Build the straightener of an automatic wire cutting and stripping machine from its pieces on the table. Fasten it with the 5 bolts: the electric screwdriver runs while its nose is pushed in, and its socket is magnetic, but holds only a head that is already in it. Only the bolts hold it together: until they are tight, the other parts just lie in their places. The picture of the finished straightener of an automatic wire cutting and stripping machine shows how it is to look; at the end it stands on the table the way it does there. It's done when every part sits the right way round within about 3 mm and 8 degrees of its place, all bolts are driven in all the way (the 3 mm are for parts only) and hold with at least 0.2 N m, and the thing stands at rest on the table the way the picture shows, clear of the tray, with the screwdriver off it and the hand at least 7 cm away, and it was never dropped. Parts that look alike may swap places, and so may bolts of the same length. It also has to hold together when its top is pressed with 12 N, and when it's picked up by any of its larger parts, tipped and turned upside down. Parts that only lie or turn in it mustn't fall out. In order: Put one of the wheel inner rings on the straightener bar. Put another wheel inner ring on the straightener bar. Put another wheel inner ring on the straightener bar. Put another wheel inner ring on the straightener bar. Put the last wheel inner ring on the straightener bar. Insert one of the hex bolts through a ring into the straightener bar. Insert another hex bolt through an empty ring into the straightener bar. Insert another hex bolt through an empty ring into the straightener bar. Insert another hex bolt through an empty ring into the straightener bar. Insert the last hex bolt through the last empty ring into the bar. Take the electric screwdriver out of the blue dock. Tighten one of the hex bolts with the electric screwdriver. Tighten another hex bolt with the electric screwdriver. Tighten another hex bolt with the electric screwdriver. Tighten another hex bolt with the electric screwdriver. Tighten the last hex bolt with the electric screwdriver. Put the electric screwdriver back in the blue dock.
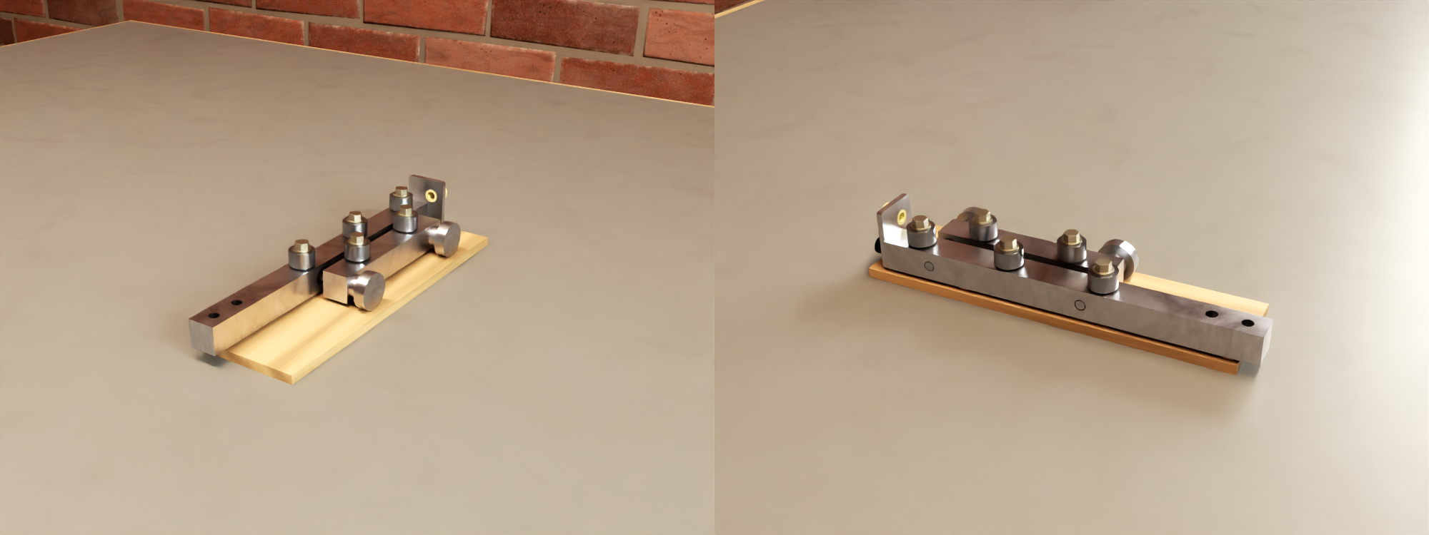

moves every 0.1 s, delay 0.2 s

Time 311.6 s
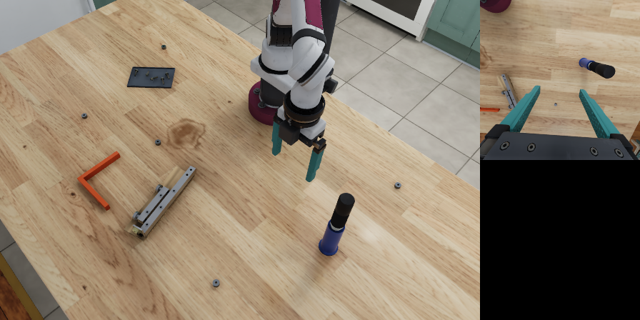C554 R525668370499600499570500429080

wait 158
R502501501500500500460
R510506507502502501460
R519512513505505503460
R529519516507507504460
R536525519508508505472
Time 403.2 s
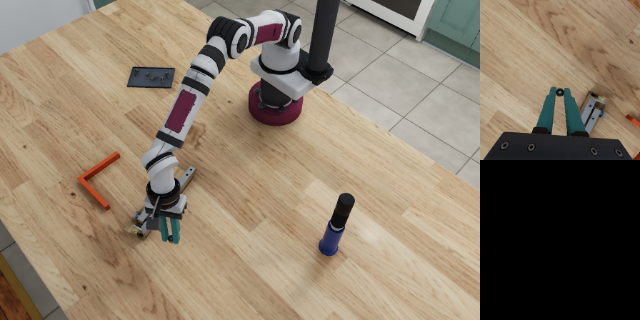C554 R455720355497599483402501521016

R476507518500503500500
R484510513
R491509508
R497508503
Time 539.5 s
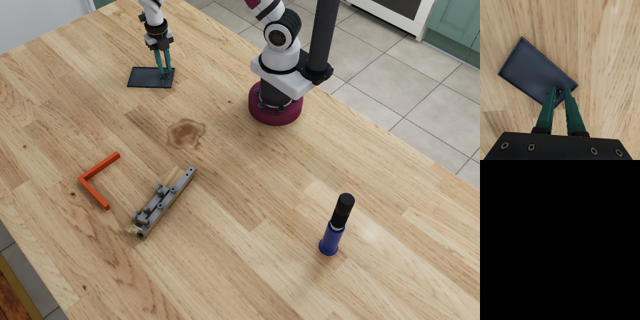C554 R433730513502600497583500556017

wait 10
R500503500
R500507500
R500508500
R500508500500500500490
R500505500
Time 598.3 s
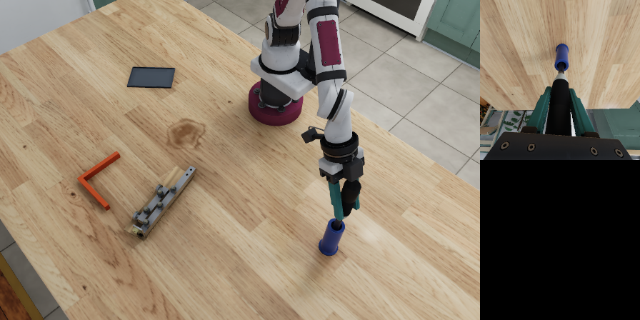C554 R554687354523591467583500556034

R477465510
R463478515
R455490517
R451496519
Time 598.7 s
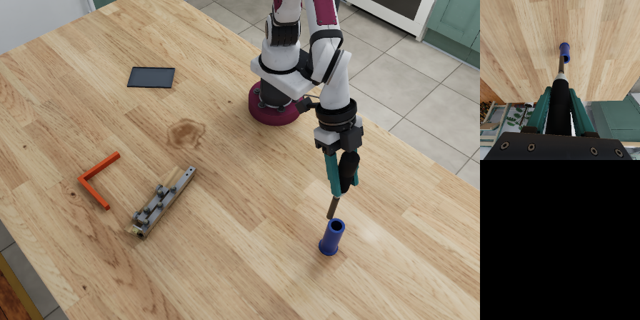C554 R547666357523591466582500557034

R450498520
R450500520500500501500
R448502519
R448502519
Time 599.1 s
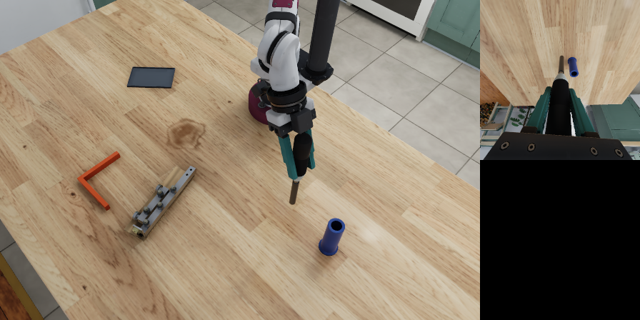C554 R526665365524591466582500557034

R447502519
R447503519
R448505518
R448506518
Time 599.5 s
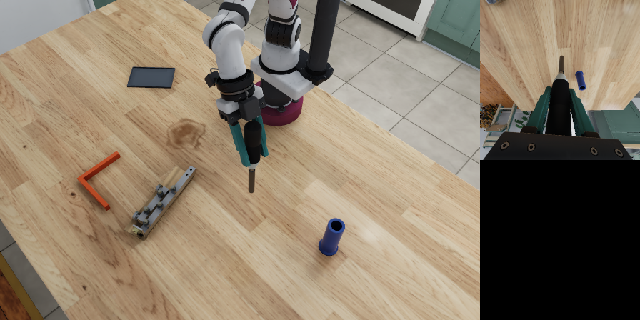C554 R503666373524591466582500557034

R448506519
R448507520
R449509520
R451512519
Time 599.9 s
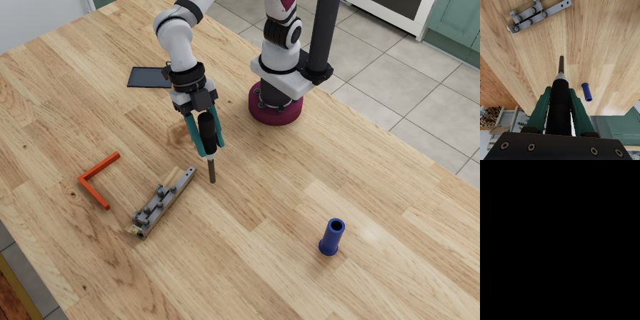C554 R480668381524591467582499557034

R456516517500500501500
R465518514
R477519510
R487518505
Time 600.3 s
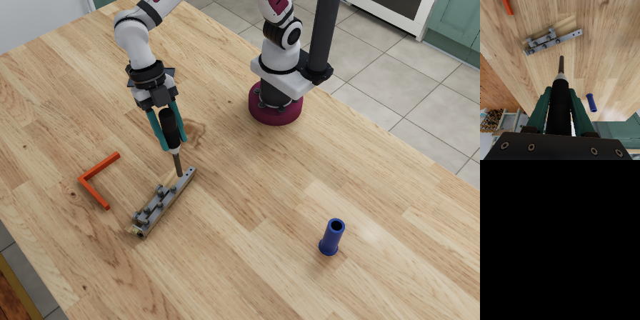C554 R460675388524591467582499557034

R494513502
R498508501
R500505500
R500503500
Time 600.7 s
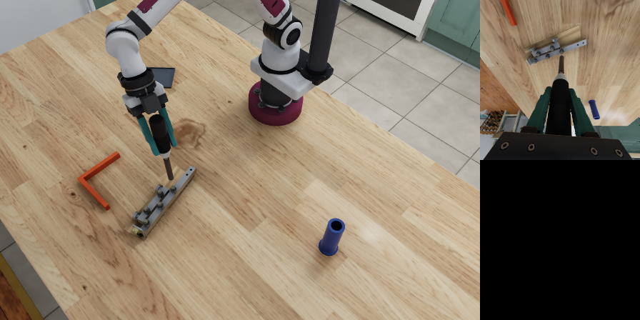C554 R455681390523592467582500557034

R500501500
hold
hold
hold
hold
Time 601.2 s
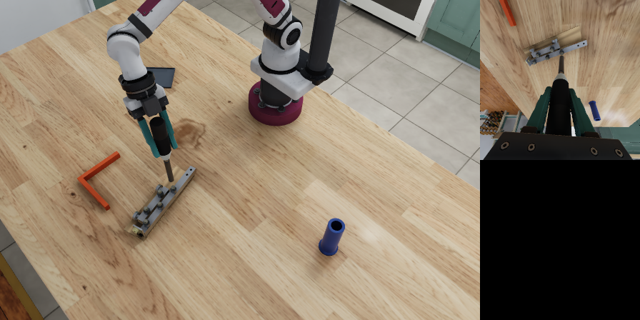C554 R455683390523592467582500557034

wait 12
R500501500
R500508499
R500513499
R500512500
R500508500
R499506500
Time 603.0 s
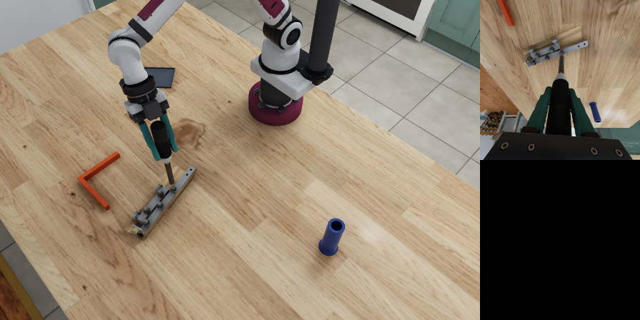C554 R456686390523592467582500557034

R500504500
R500502501
R500501500
R500501500
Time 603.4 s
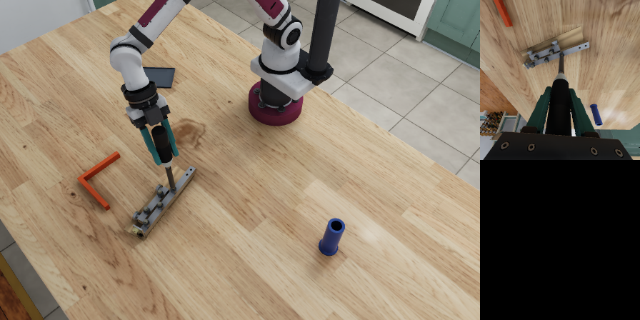C554 R455690390523592467582500557034

hold
R500501500
hold
hold
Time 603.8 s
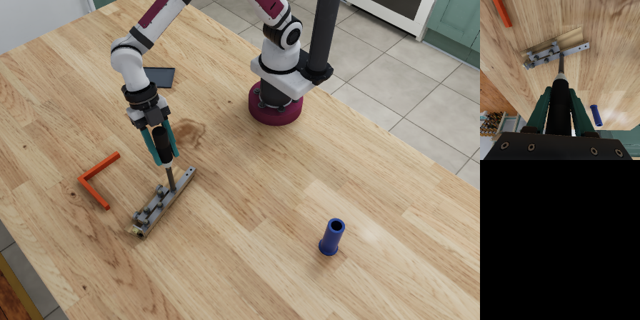C554 R455690390523592467582500557034

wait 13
R500499500
R500497500499501500500
R499494499500506500500
R498491499500512500500
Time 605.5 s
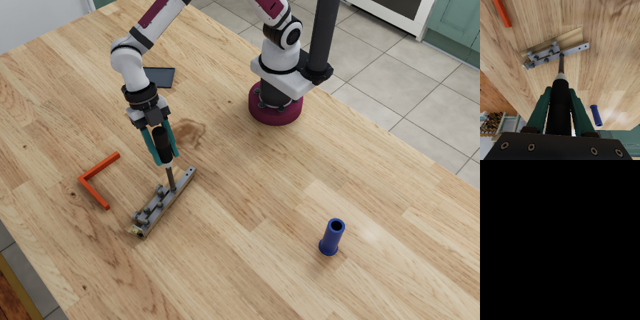C554 R455690390523592467582500557034

R498491499500515500500
R499492500500516500500
R499491500500516500500
R498491500500516500500
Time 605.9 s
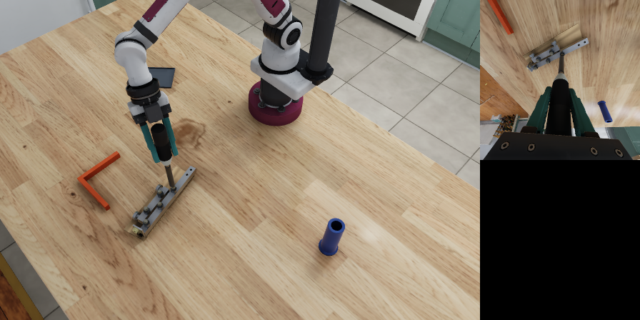C554 R455687389518592464590500544034

R498492500500516500500
R499492500500515499500
R499494500500509499500
R500498500500503500500
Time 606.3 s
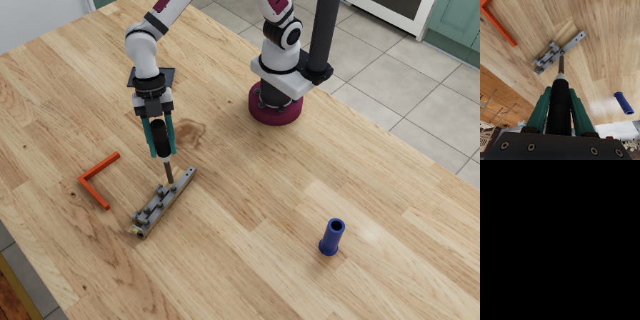C554 R454684389508591460598501520034

hold
hold
hold
hold
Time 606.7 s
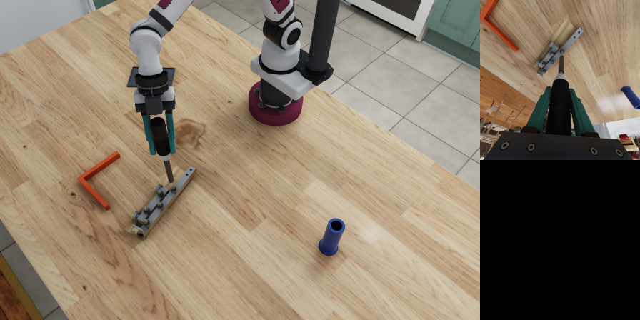C554 R454683389505591460599500512034

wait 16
R500504501
R500510502
R500512502
R500511501
R500508500
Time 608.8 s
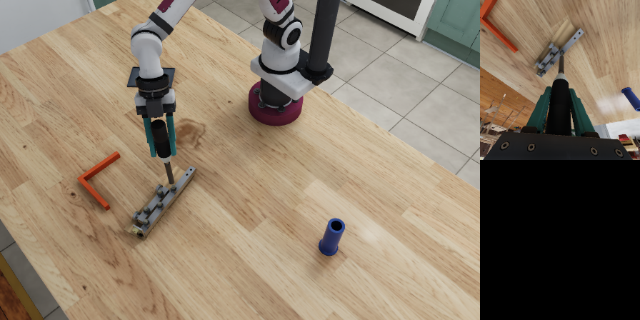C554 R454685389505591459599500512034

R500505500
R500503501
R500502501
R500501500
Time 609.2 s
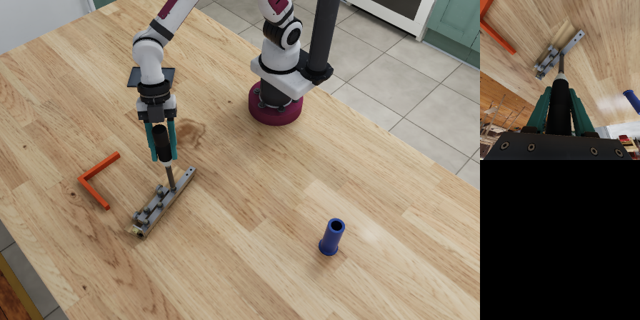C554 R454689390505591460599500512034

R500501500
hold
R500501500
hold
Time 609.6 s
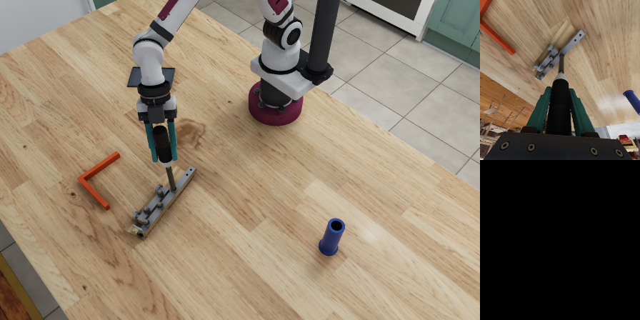C554 R454690390505591459599500512034

hold
R499501500
hold
hold
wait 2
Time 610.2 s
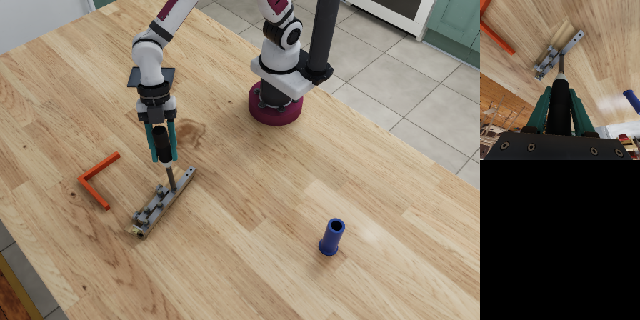C554 R454690390506591459599499512034

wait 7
R500500500
R500498500
R499494500500503501500
R499491500500507500500
R499489500500510499500
R499489500500510500500
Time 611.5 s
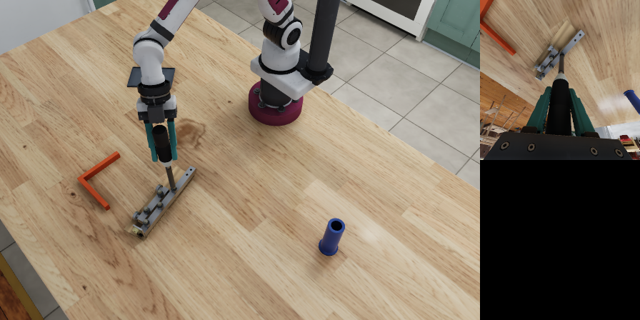C554 R454690390505591460599500511034

R499489500501510500500
R499489500501510500500
R499492500500508500500
R500496500
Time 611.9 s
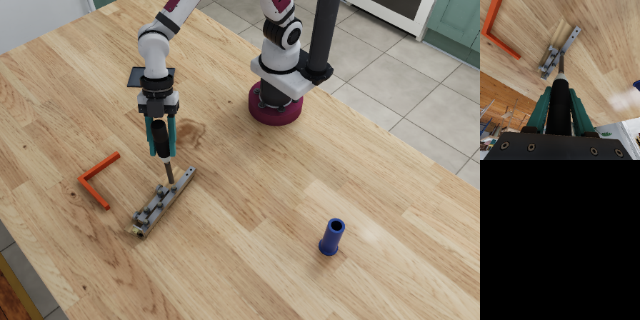C554 R453685390498592460600500495034

hold
R500499500
hold
hold
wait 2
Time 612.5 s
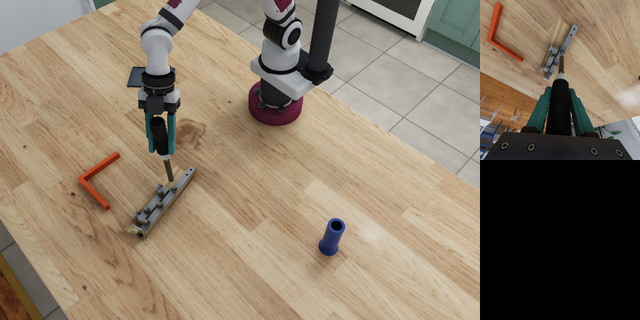C554 R453683390495592460599500488034

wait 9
R500502500
R501508500
R502512500
R502512501
R500509501
R500506500
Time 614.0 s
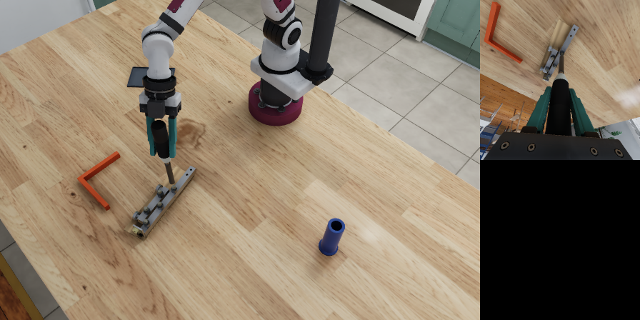C554 R454686389495591460599500488034

R500504500
hold
R500501501
R500501500500501500500
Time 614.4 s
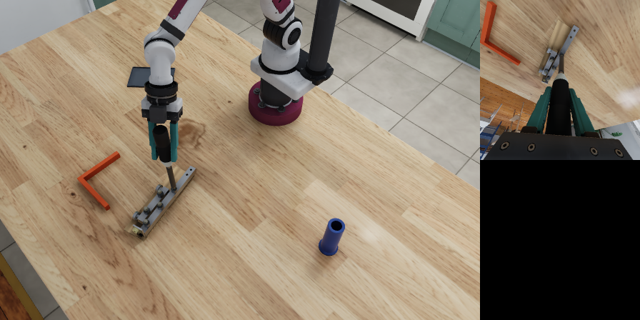C554 R454690390495591460599500488034

hold
hold
R499501500
R499501499
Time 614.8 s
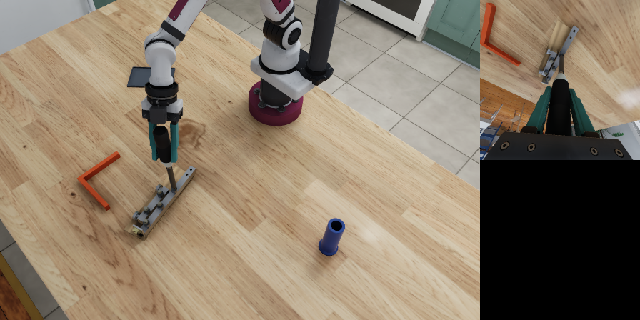C554 R454690390495592460599500487034

R499501499
hold
hold
hold
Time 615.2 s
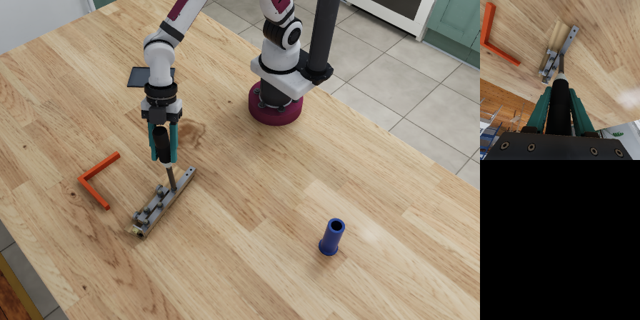C554 R453690389495592460599500487034

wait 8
R500499500
R500497500
R500494500500495500500
R501492500500487500500
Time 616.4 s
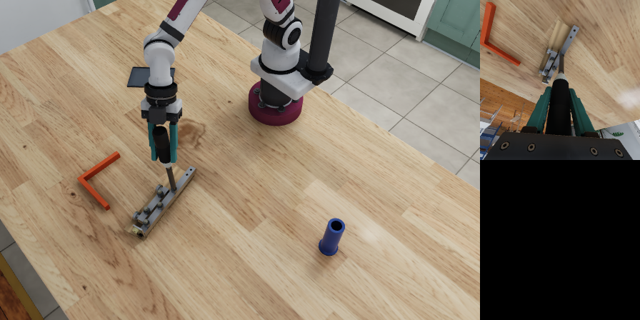C554 R453690389495592460599500487034

R502492500500483500500
R502492500499483500500
R502493500499483500500
R502492501500483500500
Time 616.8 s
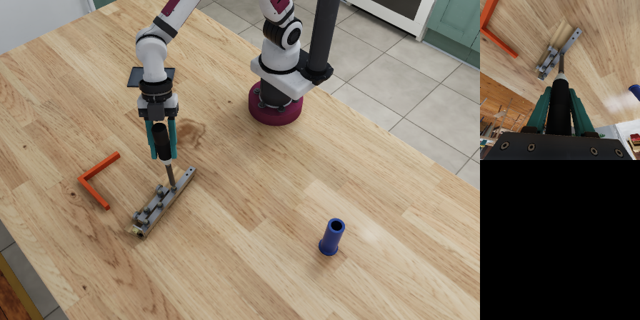C554 R454687389503592460600500507034

R502491501500483500500
R502491501500484500500
R501494500500489500500
R501498500
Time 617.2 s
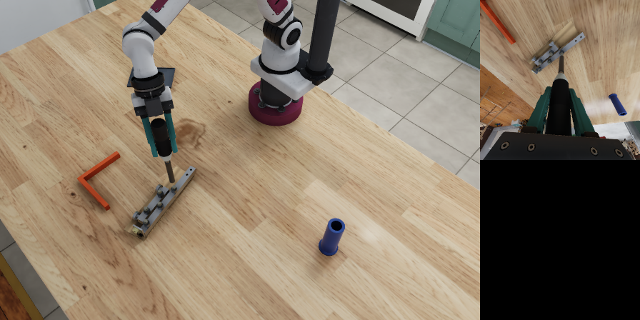C554 R455684390513592462595500532034

R500499500500499500500
R500499500
hold
hold
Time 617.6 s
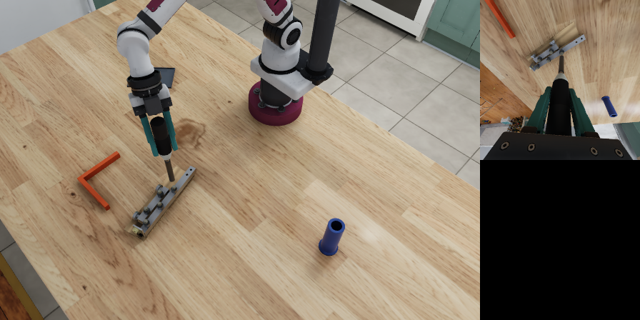C554 R455683390516592463592500539034

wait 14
R500502500
R500508499
R500512499
R501512499
R500509500
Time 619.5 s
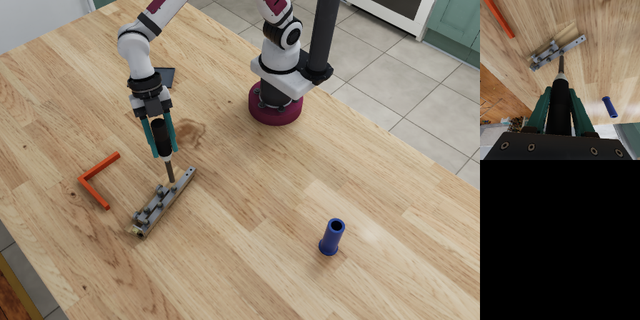C554 R455685390516592463592500539034

R500506500
R500504500
R500502500
R500501501
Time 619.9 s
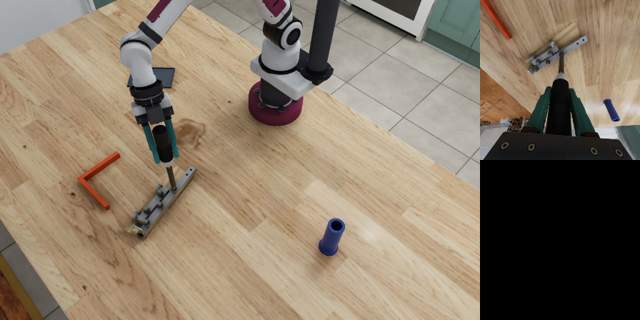C554 R455689389516592463592500539034

hold
R500500500
R499500500
R499501500
